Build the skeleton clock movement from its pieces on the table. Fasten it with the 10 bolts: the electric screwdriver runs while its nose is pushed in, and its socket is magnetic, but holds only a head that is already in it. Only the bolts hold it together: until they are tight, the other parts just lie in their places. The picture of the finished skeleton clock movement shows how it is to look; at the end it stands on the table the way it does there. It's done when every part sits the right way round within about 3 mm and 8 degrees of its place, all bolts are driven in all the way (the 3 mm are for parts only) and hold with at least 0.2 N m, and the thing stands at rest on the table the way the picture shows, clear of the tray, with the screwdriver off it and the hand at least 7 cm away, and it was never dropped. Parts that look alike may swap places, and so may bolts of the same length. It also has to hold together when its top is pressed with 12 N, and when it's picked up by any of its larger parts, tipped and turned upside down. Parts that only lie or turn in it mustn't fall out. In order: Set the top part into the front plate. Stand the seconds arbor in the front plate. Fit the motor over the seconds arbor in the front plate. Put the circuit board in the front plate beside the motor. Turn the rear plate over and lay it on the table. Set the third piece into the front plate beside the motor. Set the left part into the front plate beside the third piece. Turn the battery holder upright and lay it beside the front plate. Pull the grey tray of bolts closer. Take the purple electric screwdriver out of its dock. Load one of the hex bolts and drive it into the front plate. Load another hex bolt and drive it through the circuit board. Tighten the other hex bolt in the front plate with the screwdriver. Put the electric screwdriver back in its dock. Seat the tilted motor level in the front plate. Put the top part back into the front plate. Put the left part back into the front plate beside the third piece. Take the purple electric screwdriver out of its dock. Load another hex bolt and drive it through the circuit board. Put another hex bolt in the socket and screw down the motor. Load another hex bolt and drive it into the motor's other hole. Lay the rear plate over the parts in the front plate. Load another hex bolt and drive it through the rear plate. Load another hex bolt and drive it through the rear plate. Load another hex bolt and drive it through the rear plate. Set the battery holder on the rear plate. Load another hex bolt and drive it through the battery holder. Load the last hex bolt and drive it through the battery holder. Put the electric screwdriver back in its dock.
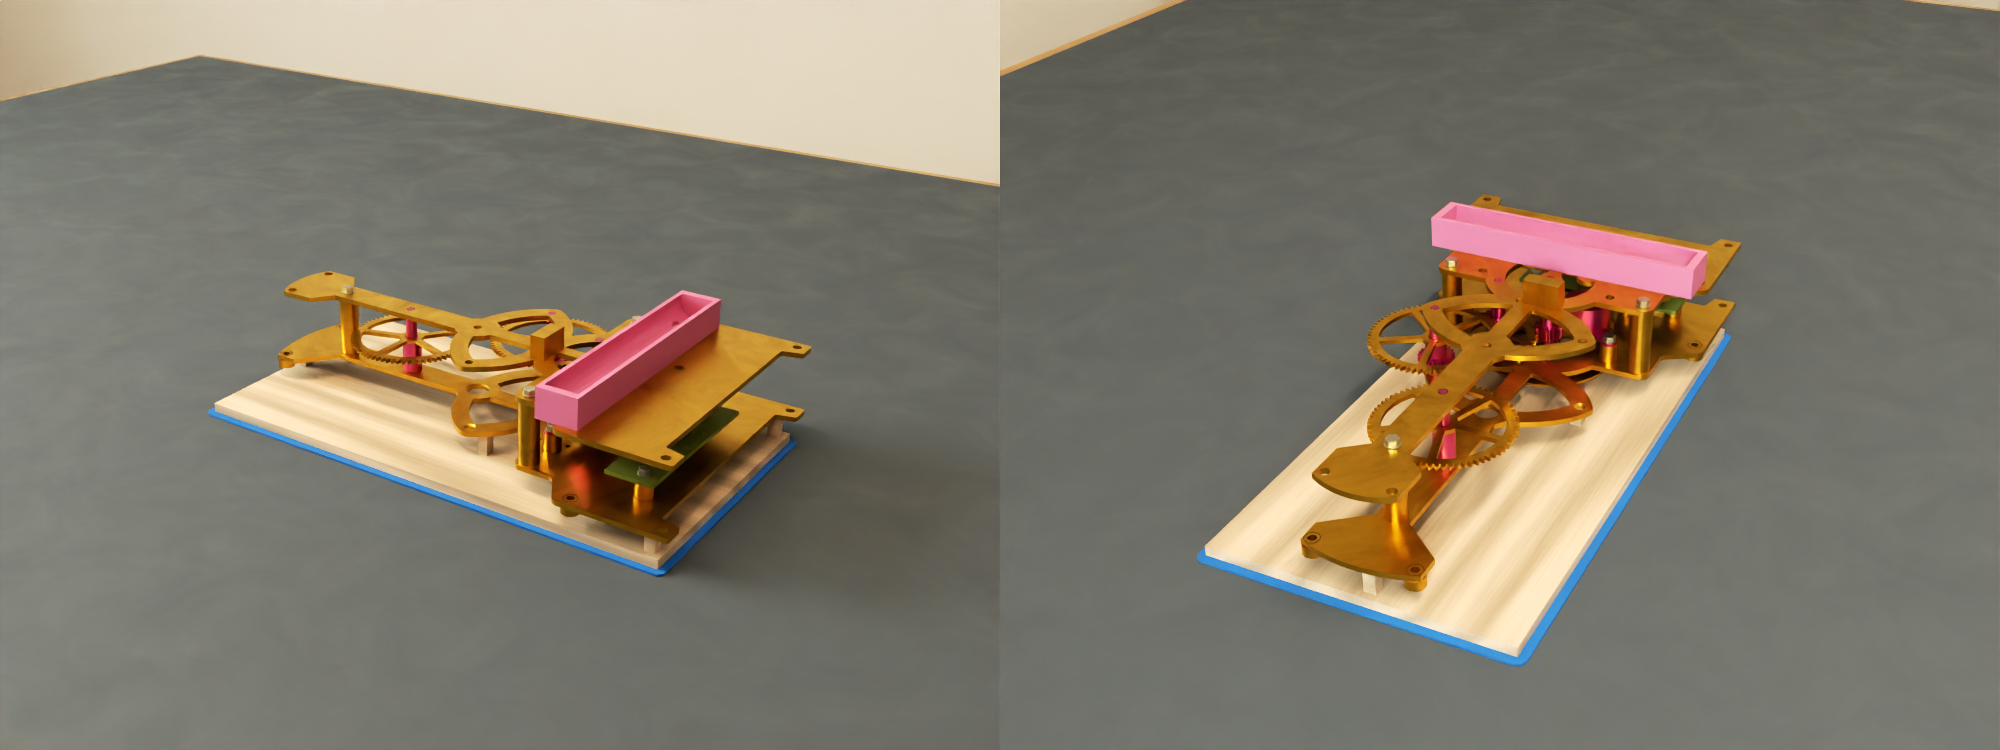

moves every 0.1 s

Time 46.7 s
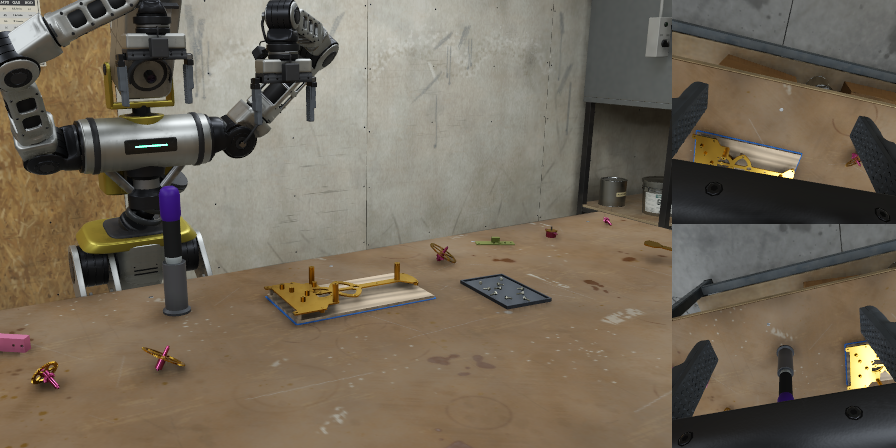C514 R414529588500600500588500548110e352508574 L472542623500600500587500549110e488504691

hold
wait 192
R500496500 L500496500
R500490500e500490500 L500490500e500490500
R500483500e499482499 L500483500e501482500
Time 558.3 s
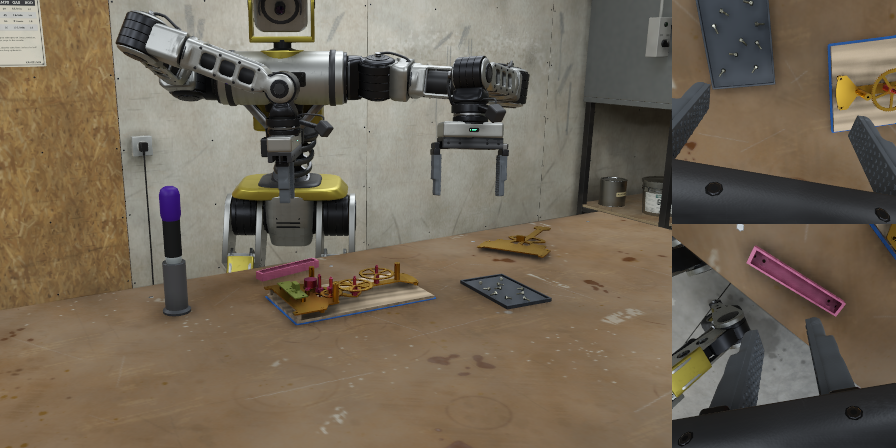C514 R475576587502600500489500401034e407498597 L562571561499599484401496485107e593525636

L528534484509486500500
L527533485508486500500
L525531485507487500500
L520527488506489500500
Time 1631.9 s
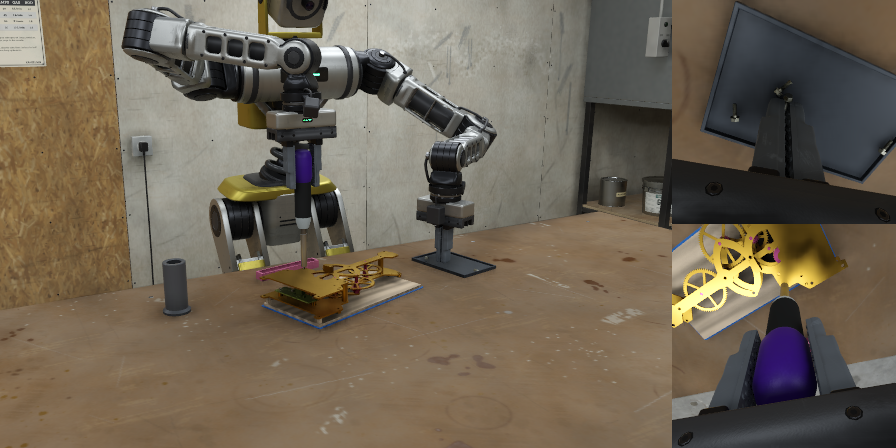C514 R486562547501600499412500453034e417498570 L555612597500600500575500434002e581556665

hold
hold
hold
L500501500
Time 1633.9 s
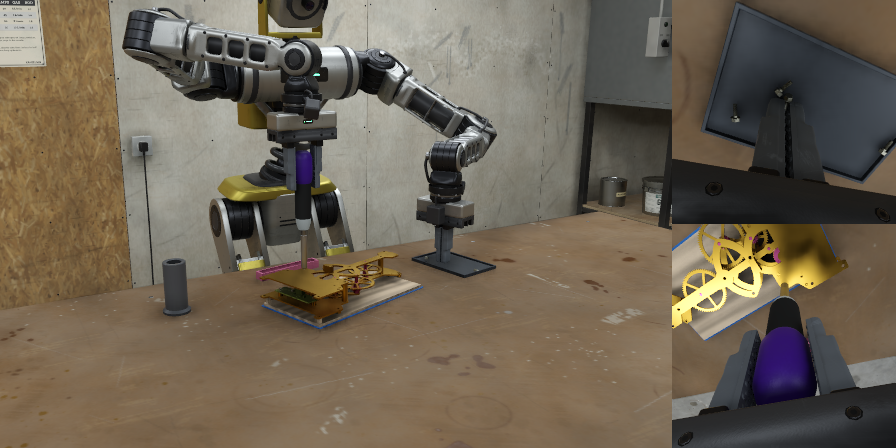C514 R486562547500600499412500453034e417498569 L555612597500600500575500434002e581556665

L499489499499505501500
R499504499 L498480498496512503500
R499504500 L496484496494523506500
L494492494492531509500
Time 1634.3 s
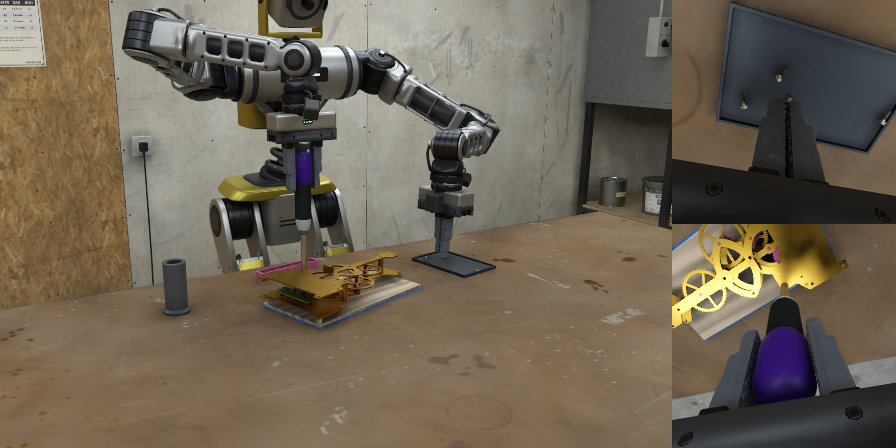C514 R486562547501600499412500453034e417498569 L554606597495600495561500421002e584553667

R500504500 L493496493491534510500
L493496495491534510500
L492496495490534509500
L492496495488534509500
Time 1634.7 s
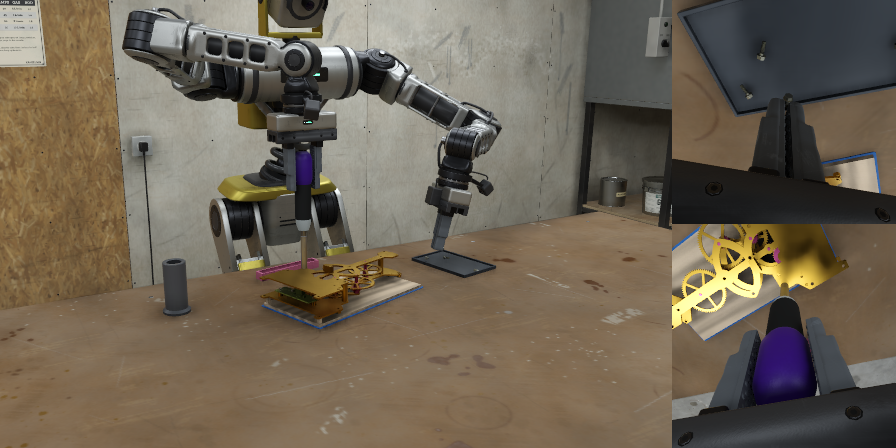C514 R486562547500600499412500453034e417498569 L551604595478597490521494402002e585553669

L493496495486534508500
L493496495484533507500
L493497495481531506500
R500504500 L493497495480531506500
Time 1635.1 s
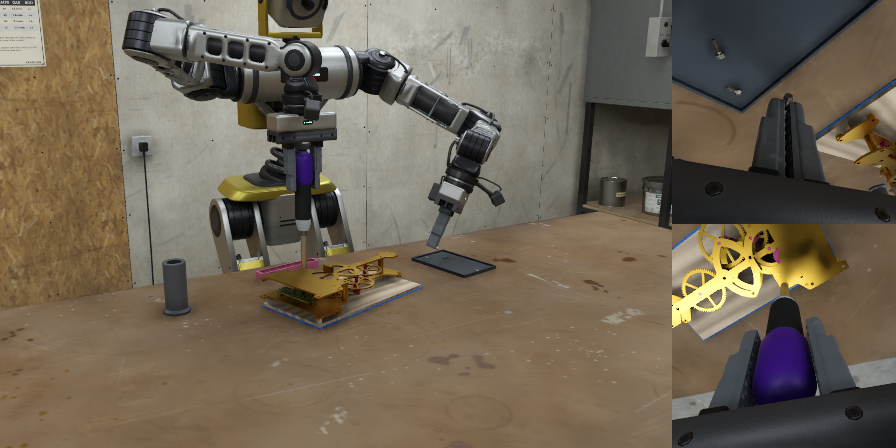C514 R486562547500600499412500453034e417498569 L548602592459590483470469410002e586554672

L493496495480531506500
L493495495479530506500
L494495496478529505500
L494495496476528504500
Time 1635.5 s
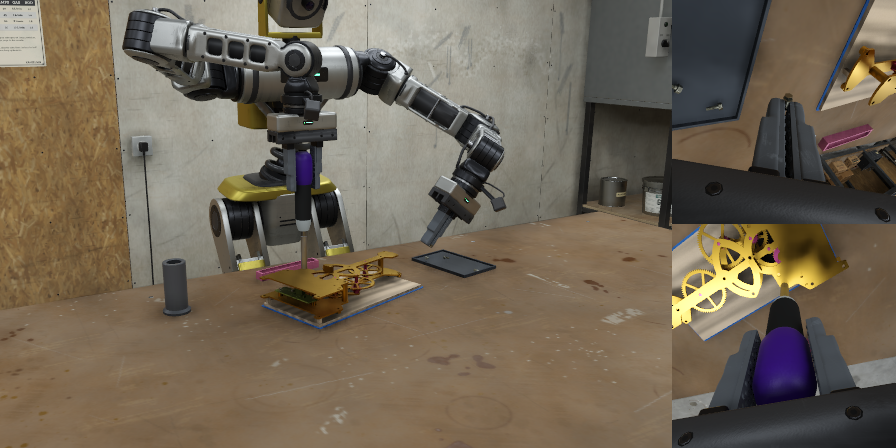C514 R486563547500600499412500453034e417498569 L545600590443579478440442446002e585556674

R500504500 L493495494474526504500
L493495494472524503500
L493494495471524503500
L493494495471523503500
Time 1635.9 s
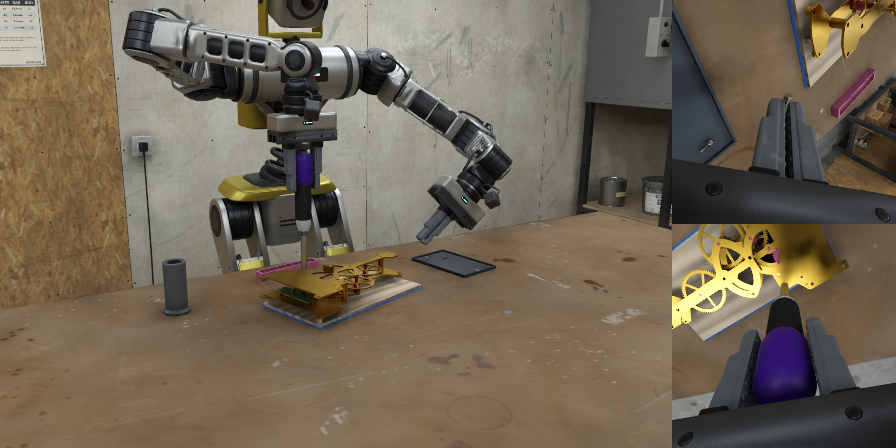C514 R486563547500600499412500453034e417498569 L542598588430566473432427498002e583560675

L493494495471523503500
L494495495470522502500
R500505500 L494494495468519502500
L495494495467516502500
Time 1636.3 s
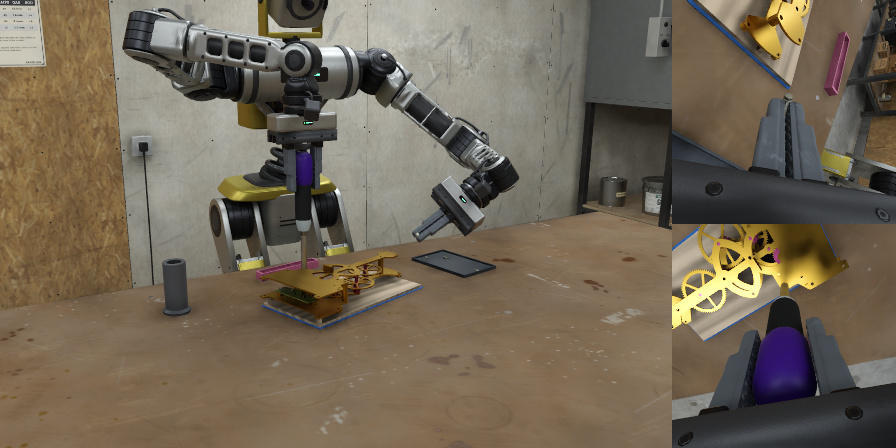C514 R486563547500600499412500453034e417498569 L539595586420552471440433545002e579564674

L495494496466514501500
L494494496465513501500
L494495496466513501500
L494495496468512501500
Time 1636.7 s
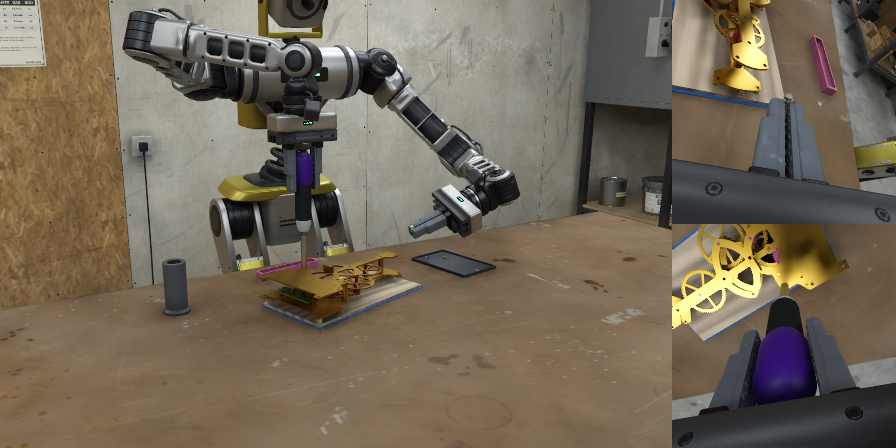C514 R486563547500600499412500453034e417498569 L537592585411532467457471586002e574570674

L491494495472510501500
L487494495479508501500
L484495495489505500500
L485497495496502500500
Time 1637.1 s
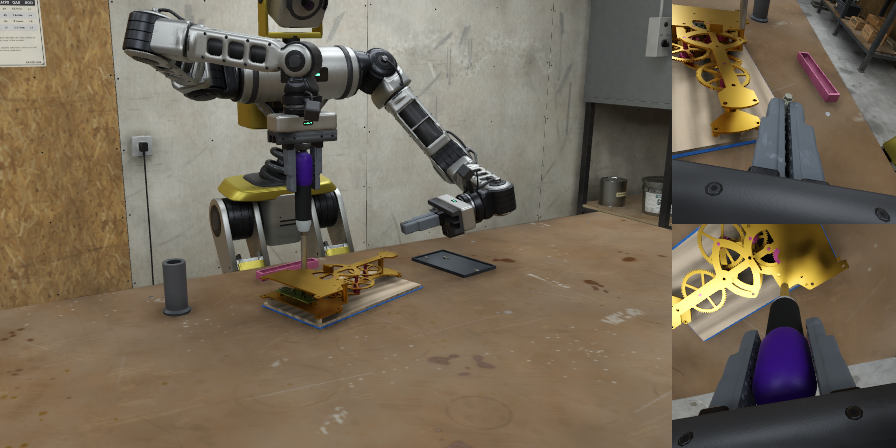C514 R486563547500600499412500453034e417498569 L531590583407521469468499595002e570572670

L491499497
hold
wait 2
L500500499
R500503500
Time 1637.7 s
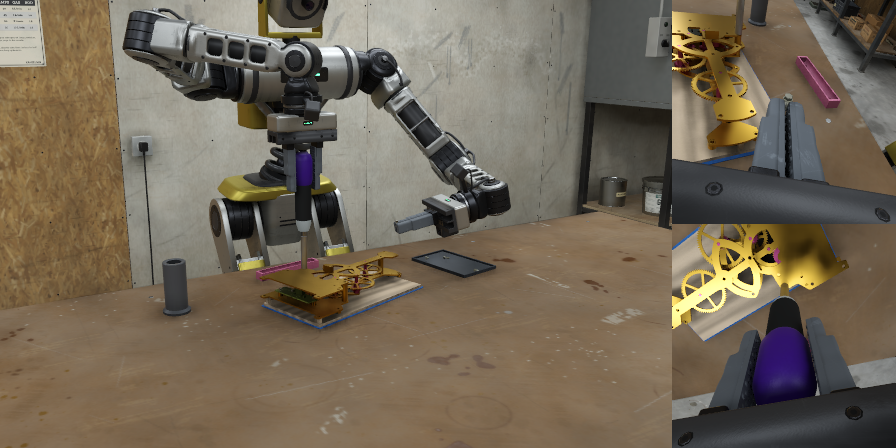C514 R486563547500600499412500453034e417498569 L529589582407521469469500595002e569573670

R500501500
R499499500
R499497500
R499496500
